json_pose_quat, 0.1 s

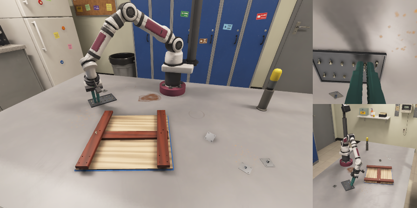R 285 -378 28, -24 -26 -94, 73 -68 0, 6. Camera 867 158 434, -81 -26 -52, -29 96 -2
{"arm": {"position": [0.285, -0.378, 0.028], "rotation": [0.072, 0.902, 0.394, -0.164], "gripper": 0.006}}

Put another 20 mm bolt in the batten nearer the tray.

{"arm": {"position": [0.297, -0.367, 0.041], "rotation": [0.043, 0.910, 0.396, -0.119], "gripper": 0.000}}
